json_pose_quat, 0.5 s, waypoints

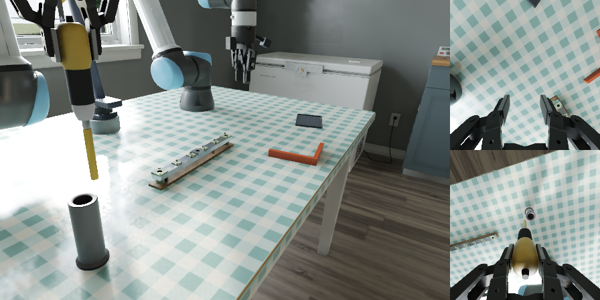R 477 -359 316, -4 1 -100, -26 -97 0, 36. L 350 290 183, 4 1 -100, 84 -55 3, 51. Camera 843 -585 342, -49 78 -39, 84 54 3
{"right": {"position": [0.477, -0.359, 0.316], "rotation": [0.001, -0.991, 0.131, 0.019], "gripper": 0.036}, "left": {"position": [0.350, 0.290, 0.183], "rotation": [0.006, 0.880, 0.475, 0.018], "gripper": 0.051}}

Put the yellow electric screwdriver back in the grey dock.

{"right": {"position": [0.483, -0.385, 0.310], "rotation": [-0.002, -0.991, 0.130, 0.018], "gripper": 0.024}, "left": {"position": [0.351, 0.300, 0.185], "rotation": [-0.001, 0.867, 0.498, 0.003]}}
